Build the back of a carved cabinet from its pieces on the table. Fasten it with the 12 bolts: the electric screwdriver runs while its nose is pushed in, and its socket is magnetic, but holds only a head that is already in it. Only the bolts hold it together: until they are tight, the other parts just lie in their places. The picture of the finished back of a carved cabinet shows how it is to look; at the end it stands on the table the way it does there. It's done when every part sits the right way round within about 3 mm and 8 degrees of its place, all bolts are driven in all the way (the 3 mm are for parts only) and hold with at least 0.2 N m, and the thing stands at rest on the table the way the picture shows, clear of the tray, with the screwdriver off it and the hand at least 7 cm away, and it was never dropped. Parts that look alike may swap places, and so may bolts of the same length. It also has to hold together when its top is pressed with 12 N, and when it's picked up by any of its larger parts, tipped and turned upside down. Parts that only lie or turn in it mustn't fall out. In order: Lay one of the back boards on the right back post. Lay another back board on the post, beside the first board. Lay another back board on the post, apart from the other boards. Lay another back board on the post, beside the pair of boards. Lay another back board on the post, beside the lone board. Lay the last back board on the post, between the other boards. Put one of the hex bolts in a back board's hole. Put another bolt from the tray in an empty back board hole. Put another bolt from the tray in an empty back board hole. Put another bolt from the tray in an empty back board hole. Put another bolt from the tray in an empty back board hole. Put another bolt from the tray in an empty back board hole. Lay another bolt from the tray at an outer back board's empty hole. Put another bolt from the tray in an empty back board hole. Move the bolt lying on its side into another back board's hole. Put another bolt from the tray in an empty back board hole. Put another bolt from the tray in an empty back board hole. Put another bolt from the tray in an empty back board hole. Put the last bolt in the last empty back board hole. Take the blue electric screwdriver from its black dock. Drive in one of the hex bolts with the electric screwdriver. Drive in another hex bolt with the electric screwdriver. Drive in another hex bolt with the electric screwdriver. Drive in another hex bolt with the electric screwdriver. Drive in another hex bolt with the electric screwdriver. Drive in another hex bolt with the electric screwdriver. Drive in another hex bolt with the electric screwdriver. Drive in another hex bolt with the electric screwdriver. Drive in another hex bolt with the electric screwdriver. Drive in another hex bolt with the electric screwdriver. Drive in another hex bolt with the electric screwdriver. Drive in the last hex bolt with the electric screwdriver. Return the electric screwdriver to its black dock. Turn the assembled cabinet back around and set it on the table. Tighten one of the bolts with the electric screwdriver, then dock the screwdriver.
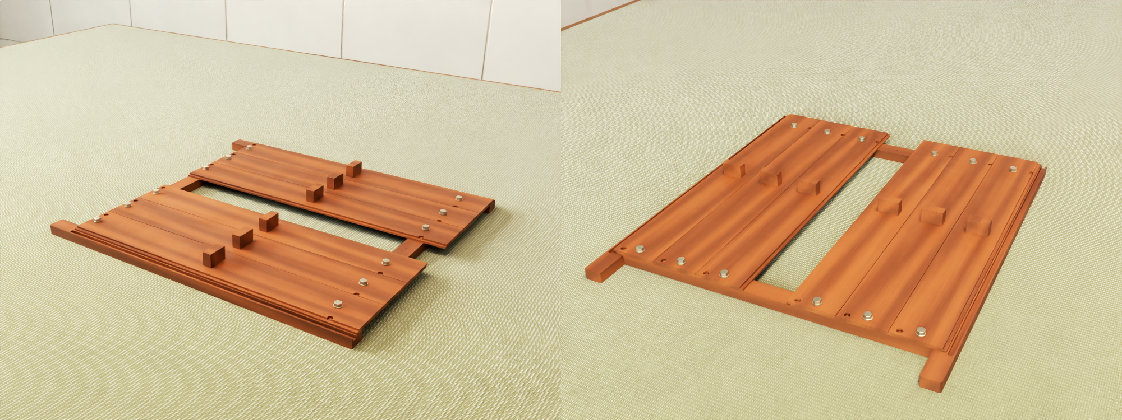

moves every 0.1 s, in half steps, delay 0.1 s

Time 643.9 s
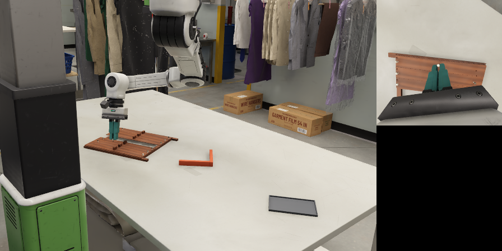C519 R428647639497597474401500512006e506572629

R422514554500460500500
R429518549502464501500
R439516540502472501500
R458514528502480501500
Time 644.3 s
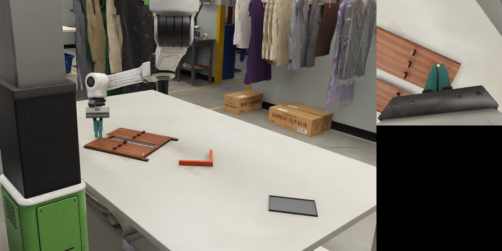C519 R409650651505596473402500479006e472566630

R478512520502488501500
R492506512
hold
hold
